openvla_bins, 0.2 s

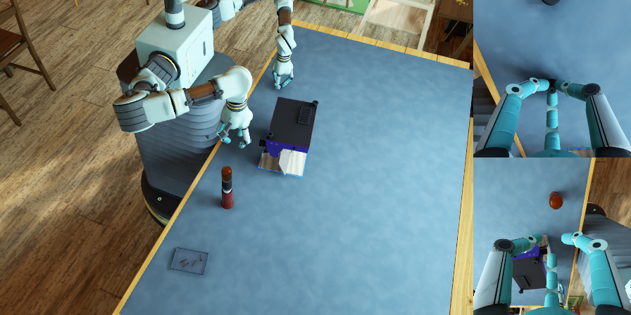R 0 -59 1261, 0 61 79, -59 -64 49, 37, tips 0 -27 147, 23 13 147, -23 13 147. L 202 -340 1859, -2 61 79, 99 -7 7, 11, tips 0 14 145, 12 -7 145, -12 -7 145. Base. Camera 2034, 1 -61 -79

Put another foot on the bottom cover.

131 122 131 139 118 105 67 128 128 128 128 128 128 128 128 128 128 123 122 128 128 128 0 128 128 128 128 129 128 128 128 128 128 128 128
